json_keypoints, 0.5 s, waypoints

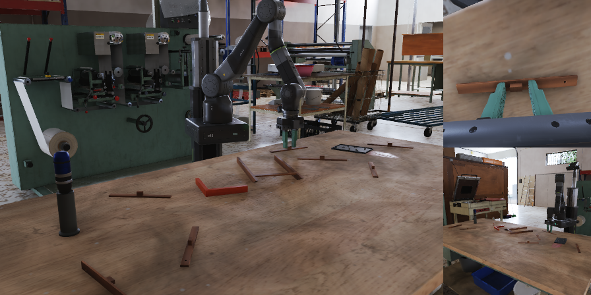R 434 208 23, 0 -1 -100, -15 99 -1, 34. Base. Camera 1997 -591 420, -93 29 -23, 30 95 -1
{"arm": {"points": [434.1, 209.0, 142.7, 437.7, 181.9, 22.9, 429.5, 234.8, 22.6]}, "base": [0.0, 0.0, 0.000]}

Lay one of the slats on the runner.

{"arm": {"points": [433.9, 208.0, 138.0, 435.0, 197.5, 18.1, 431.9, 217.3, 18.0]}}
